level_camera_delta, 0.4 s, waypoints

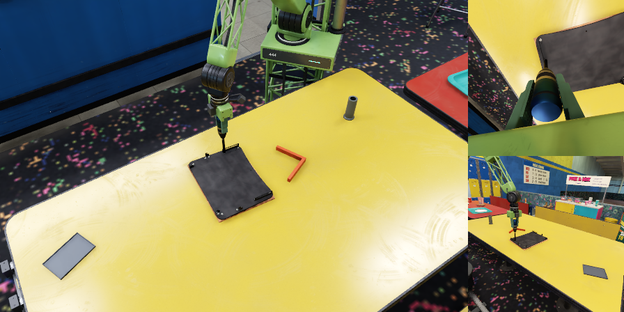R -77 1057 1119, 1 100 0, 45 0 -89, 36. Base. Camera 1971, -2 73 68, 100 3 0

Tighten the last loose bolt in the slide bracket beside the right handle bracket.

R500504499500500500490 B500500500
